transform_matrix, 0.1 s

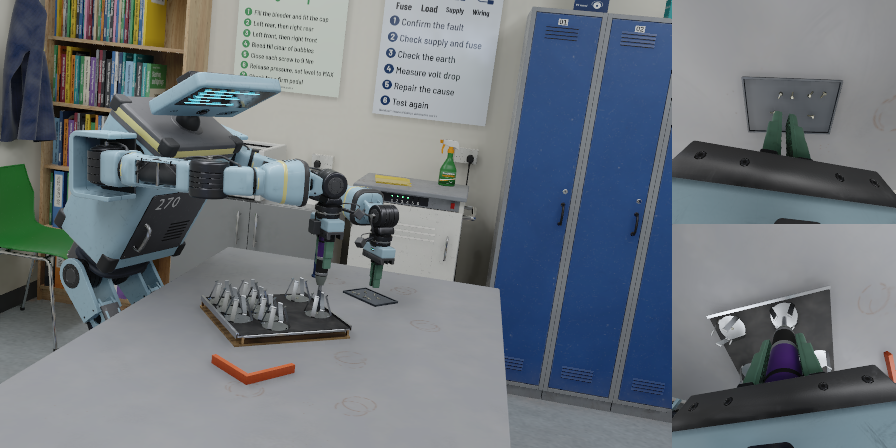R 626 -36 173, 0 1 -100, 81 -58 0, 33. L 638 291 51, -1 0 -100, -83 55 1, 8. Base. Camera 1483 -1687 649, -44 88 -20, 88 47 11
right matrix: 0.584 0.811 0.004 0.626 0.811 -0.584 0.007 -0.036 0.008 -0.001 -1.000 0.173; gripper: 0.033
left matrix: -0.552 -0.834 -0.012 0.638 -0.834 0.552 -0.003 0.291 0.009 0.008 -1.000 0.051; gripper: 0.008
base: 0.000 0.000 0.000

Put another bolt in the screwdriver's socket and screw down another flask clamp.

right matrix: 0.584 0.812 0.007 0.627 0.812 -0.584 0.001 -0.035 0.005 0.005 -1.000 0.171; gripper: 0.000
left matrix: -0.704 -0.711 -0.004 0.648 -0.711 0.703 0.003 0.283 0.001 0.006 -1.000 0.047; gripper: 0.009
